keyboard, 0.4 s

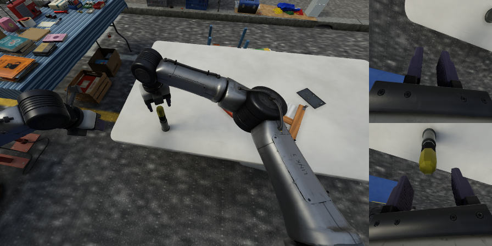R -103 406 303, 0 100 0, 94 0 35, 64. L -330 411 208, 0 97 25, 100 0 1, 26. Base. Head 0 62. Camera 646, 0 88 47, 100 0 0

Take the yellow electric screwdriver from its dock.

R> a2 f8 s1 e3
